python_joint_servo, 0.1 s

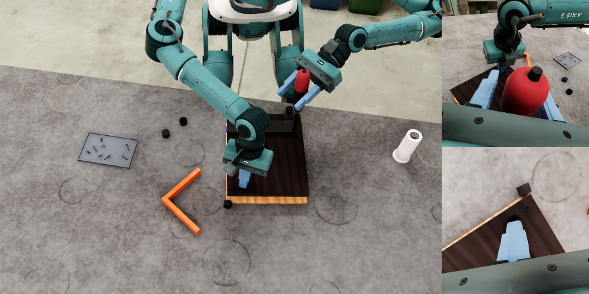R joints 91 16 -101 59 -94 77 70, 620 -124 819, 17 -7 -98, -44 -90 -1, 0. L joints 73 46 -73 122 -128 36 28, 485 0 977, 53 -76 -37, -83 -55 -6, 50. Torso joints 290. Base. Camera 1154 -239 1830, -54 6 -84, 10 100 0
right.servo_j([1.583, 0.276, -1.756, 1.025, -1.641, 1.347, 1.230])
right.gripper.move(0.000)
left.servo_j([1.280, 0.795, -1.280, 2.125, -2.235, 0.628, 0.493])
left.gripper.move(0.050)
torso.move(0.290)
base.move(0.000, 0.000, 0.000)

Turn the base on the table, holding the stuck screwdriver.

right.servo_j([1.573, 0.273, -1.759, 1.015, -1.637, 1.347, 1.223])
left.servo_j([1.302, 0.810, -1.280, 2.143, -2.207, 0.662, 0.492])
